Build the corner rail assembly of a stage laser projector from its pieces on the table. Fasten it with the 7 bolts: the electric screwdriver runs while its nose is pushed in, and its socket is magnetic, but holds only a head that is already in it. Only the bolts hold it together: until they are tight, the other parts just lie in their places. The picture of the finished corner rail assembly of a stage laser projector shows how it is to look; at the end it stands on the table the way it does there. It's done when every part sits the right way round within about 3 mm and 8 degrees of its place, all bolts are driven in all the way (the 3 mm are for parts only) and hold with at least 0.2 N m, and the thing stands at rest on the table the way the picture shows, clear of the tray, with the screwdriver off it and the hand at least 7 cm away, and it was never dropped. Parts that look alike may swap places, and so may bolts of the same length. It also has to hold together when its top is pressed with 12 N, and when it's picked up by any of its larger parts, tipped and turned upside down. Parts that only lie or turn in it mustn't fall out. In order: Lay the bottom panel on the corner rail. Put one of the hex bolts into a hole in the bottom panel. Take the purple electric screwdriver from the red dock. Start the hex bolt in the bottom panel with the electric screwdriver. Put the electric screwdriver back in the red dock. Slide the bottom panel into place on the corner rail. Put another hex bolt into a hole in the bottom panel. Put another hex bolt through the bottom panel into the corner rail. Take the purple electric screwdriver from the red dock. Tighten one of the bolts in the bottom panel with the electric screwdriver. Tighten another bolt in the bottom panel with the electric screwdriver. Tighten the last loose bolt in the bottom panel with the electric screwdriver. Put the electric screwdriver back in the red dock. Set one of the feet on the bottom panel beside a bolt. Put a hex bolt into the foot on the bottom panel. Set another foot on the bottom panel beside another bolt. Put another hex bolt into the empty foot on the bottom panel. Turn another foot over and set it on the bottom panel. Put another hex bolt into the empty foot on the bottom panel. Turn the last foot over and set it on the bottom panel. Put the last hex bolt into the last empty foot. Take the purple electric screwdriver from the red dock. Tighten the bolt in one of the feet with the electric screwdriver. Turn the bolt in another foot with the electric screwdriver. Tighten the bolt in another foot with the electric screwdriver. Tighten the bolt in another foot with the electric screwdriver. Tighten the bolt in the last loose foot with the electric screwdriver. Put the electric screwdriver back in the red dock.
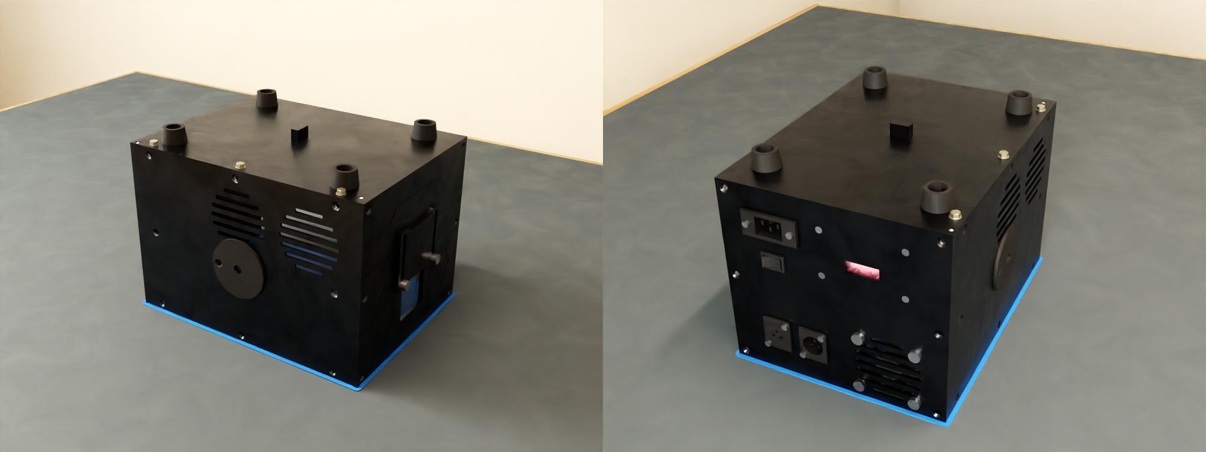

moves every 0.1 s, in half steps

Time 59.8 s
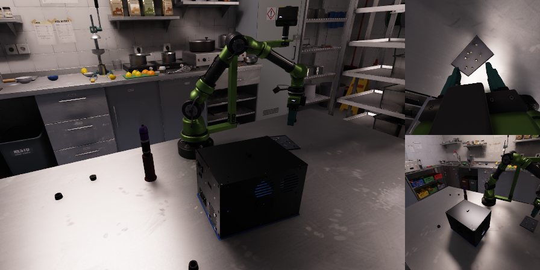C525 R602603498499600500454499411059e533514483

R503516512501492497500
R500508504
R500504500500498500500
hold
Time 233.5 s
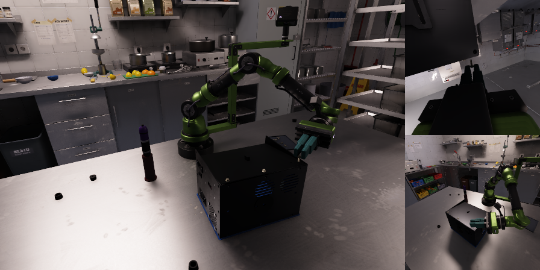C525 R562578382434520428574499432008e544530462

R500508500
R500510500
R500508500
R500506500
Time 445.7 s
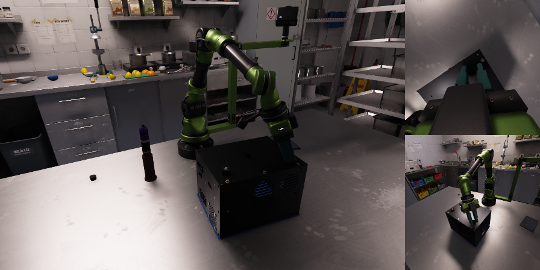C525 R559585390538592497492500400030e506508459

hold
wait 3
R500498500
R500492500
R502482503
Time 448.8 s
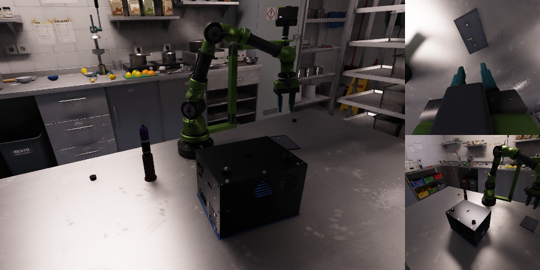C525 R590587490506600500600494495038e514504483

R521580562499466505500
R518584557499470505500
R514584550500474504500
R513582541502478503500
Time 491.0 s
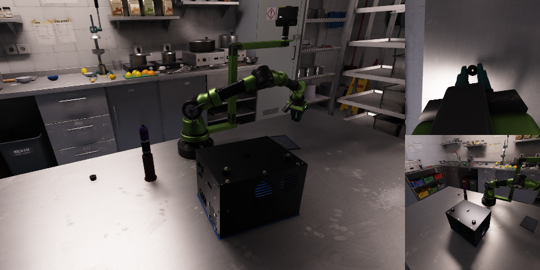C525 R630621550522591536566514426023e560547482

R460492403487534541500
R457496402487536541500
R456496405489536540500
R454498409491538538500
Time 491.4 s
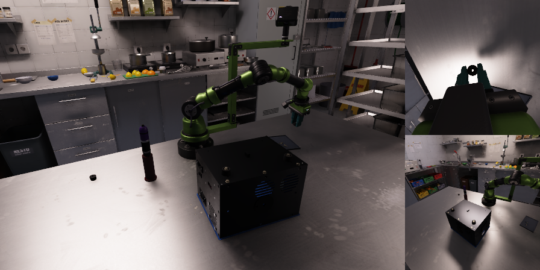C525 R621620529503597525539522410023e557541477

R450498411492540537500
R449498412493542539500
R448500415495542538500
R444500419497544537500
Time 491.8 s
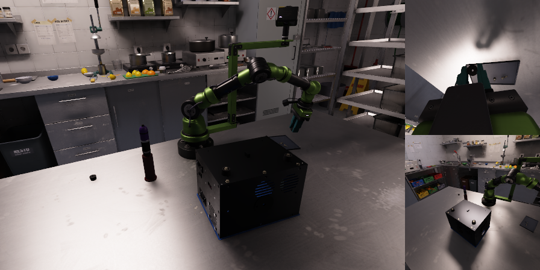C525 R611619511484596523503524403023e553537470

R443502425498544536500
R444502427498546536500
R445502428499546533500
R444504431501546532500
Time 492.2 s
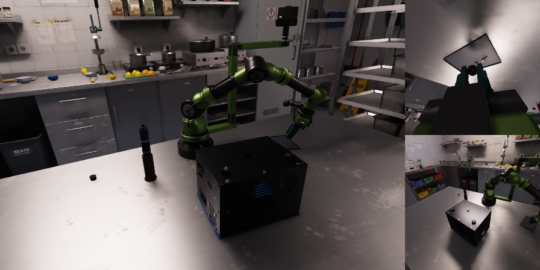C525 R599620495470590530465519408023e549535462

R443506434503548531500
R444506438505550532500
R443508441506550529500
R442512446507548526500
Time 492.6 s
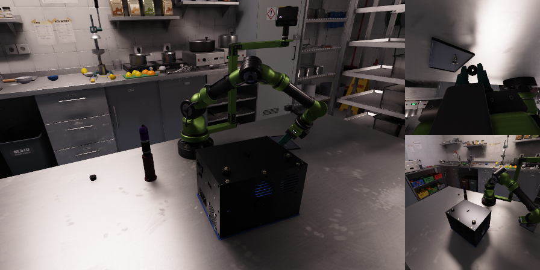C525 R587621482465582545431510428023e542534453

R446516449507546524500e460502449
R452516456509544523500
R459518464509536518500
R470518474507526512500
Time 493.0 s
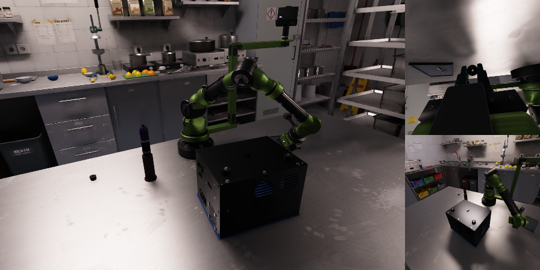C525 R577625473469573560413502452023e535535443

R481514484504518507500
R489508490502510503500
R495504496499504503500
hold
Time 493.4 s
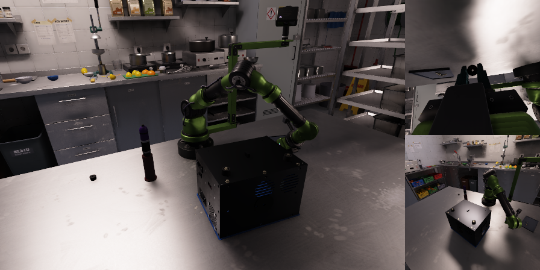C525 R575627471471572563409500458023e533536441

R500500500500500500500
hold
hold
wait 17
R500504500
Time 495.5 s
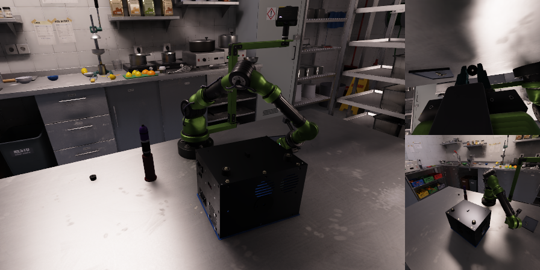C525 R575627471471572563409501458023e533536441

R500508500
R500510500
R500510500
R500508500
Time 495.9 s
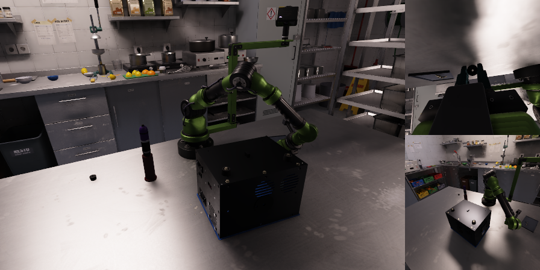C525 R575629471471572563409500458023e533537440

R500506500
hold
hold
hold
hold
hold
hold
hold
hold
R500502500
R500504500
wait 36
R500504500499500498515
R500504500499500498504
hold
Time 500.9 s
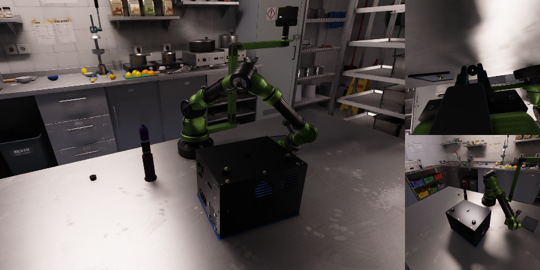C525 R575629471471572563409500458023e534537440

R500502500
R500500500498500501500
R497496499495500503500
R498492501489498505515
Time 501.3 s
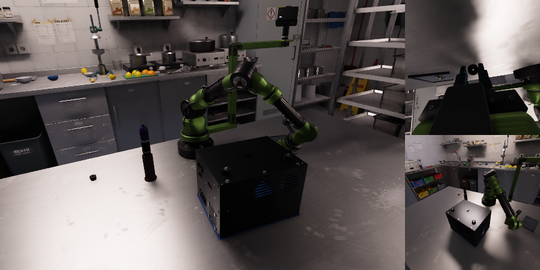C525 R575629471470573561409498458027e534536441

R498488501478496506500
R495488499467494508500
R493488500457494510500
R493492500450494507500
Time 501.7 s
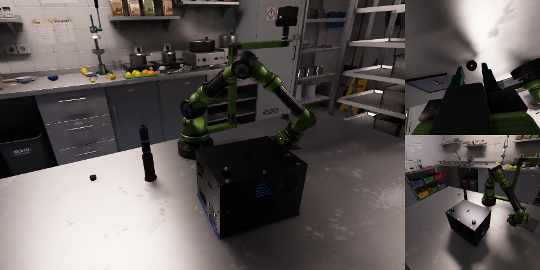C525 R574626471464585539412482457042e535529450

R495494499445492503500
R496494498443492499500
R497494499444494492500
R497494499446494484500
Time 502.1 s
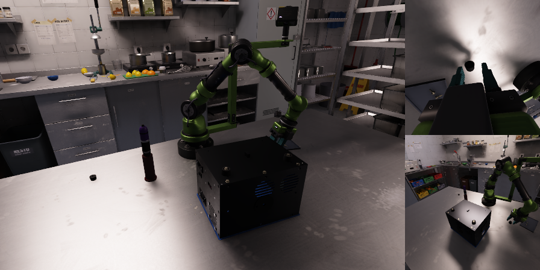C525 R573625471465593505413469462042e536520466

R497494499449492477500
R501494502454490470500
R505494504459490464500
R506494506466488460500
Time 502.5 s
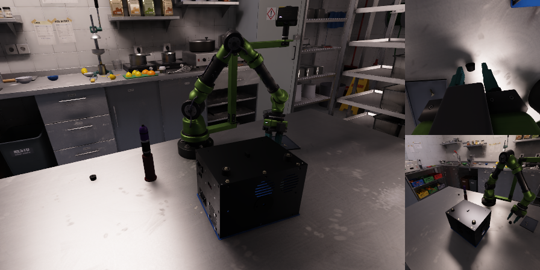C525 R574624471490594468409479465042e530512480

R504494507475486459500e461474533
R503496510483488461500
R502500508491490470500e477488509
R501500506495492480500
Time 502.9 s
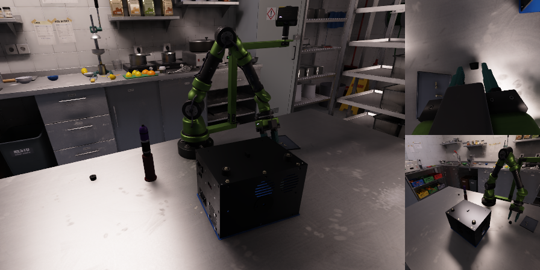C525 R574623473515590459409497459042e523508485

R501500502e494498494
R501500502500500496500
hold
hold
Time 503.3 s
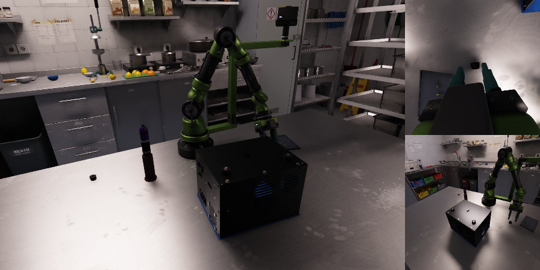C525 R574623473520588458409501458042e522507485

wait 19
R500502500
R499506498
R498512497500504500500
R495518496500506500500
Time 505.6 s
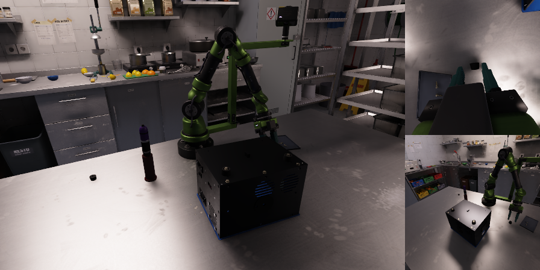C525 R574625473520588458409501459042e523508485

R494522494500506500500
R497522495500506500500
R498518497
R499512498500502500500
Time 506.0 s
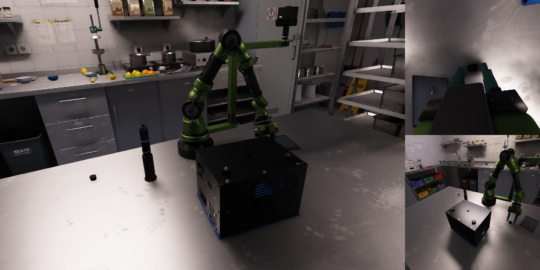C525 R574629472518588457407501462042e527510484

hold
R500502500
R500500500500500500460
R500500500500500500460
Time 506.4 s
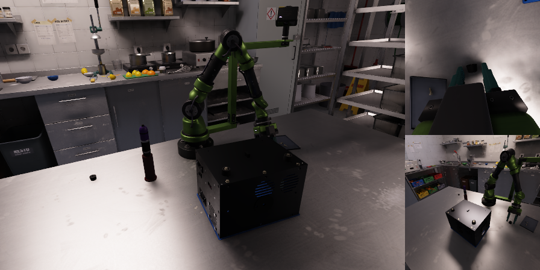C525 R573630472518589457407501463042e528510484

R500500500500500500460
hold
R500500500500500500466
hold
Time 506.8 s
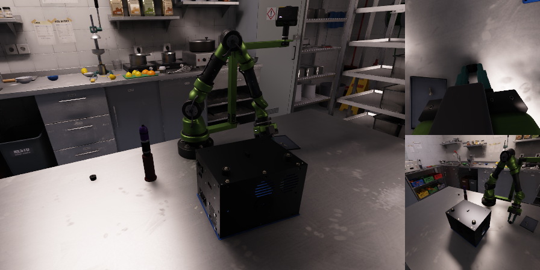C525 R573630472518588457407501463023e528510484

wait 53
R500498500
R500492500
R500482500
R501468497498498501500
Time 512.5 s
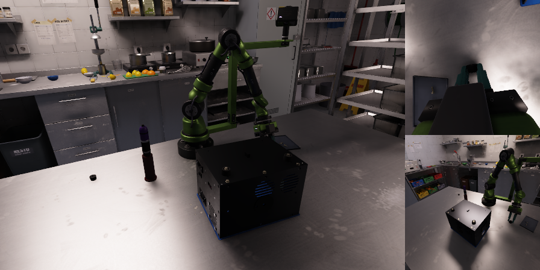C525 R573628472518588457407501463023e526509484

R500452493496494505500
R496434486494490513500
R494422478491484520500
R491416470488476526500
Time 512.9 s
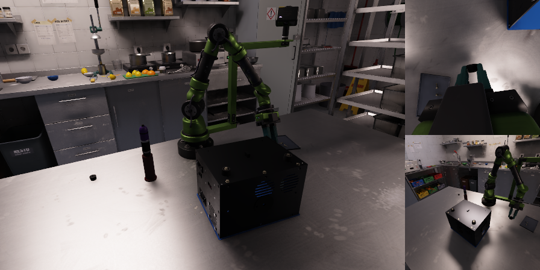C525 R572613468513588454412489454023e516505485

R489414462485470533500
R488420461483466541500
R486430457483462545500
R484438454484462547500
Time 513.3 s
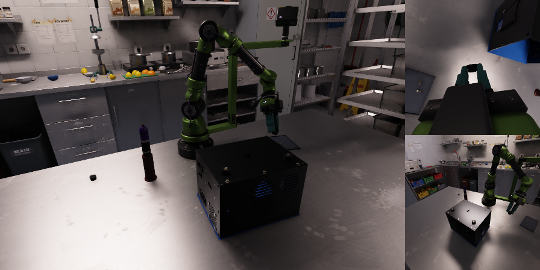C525 R570596459501584445434460437023e507502486

R483444452487464548500
R483452452488464549500
R481456453489464551500
R479462454492466552500
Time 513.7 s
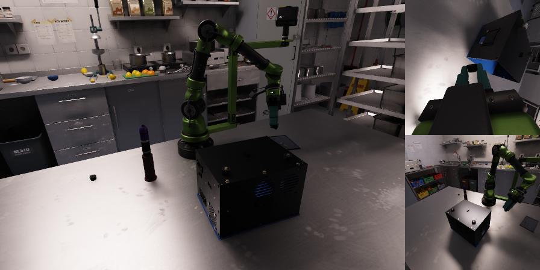C525 R566586450488576437470436429023e506502486

R481466453494468553500
R480470451495468554500
R478472452498470555500
R476474453501470556500
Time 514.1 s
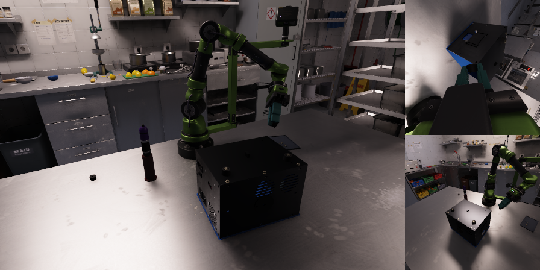C525 R561580439474567430513431429023e509502484

R475478455502472557500
R476482456502474557500
R477486458505476558500
R475490459506478557500
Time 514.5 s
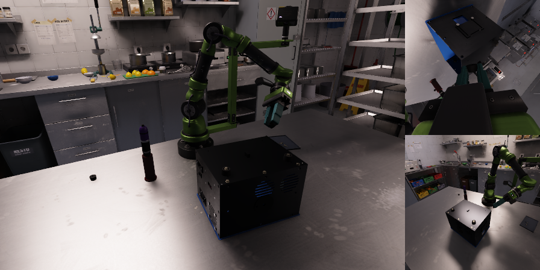C525 R556576430462555426553447433023e512504482

R475494459509480558500
R473500460509482558500
R475506463511484557500
R480510470512488551500
